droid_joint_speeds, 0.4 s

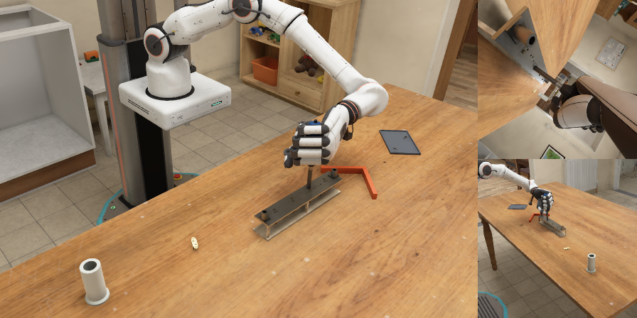R joints -15 56 67 154 -122 -102, 648 -91 159, -66 -73 -16, 75 -64 -16, 0, tips 49 92 145, 29 60 90, 8 56 92, -14 51 84, -32 49 80. Torso joints 448. Base. Camera 1228 -779 717, -60 58 -55, 69 73 1

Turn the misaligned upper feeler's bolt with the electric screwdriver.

[0.00, -0.17, 0.27, -0.28, 0.36, -0.16, 1.00, 0.000, 0.000, 0.000, 0.000, 0.000, 0.000, 0.000, -0.002, -0.005, 0.000, 0.000, 0.000, 0.000, 0.000, 0.000, 0.000, 0.000, 0.000, 0.000]
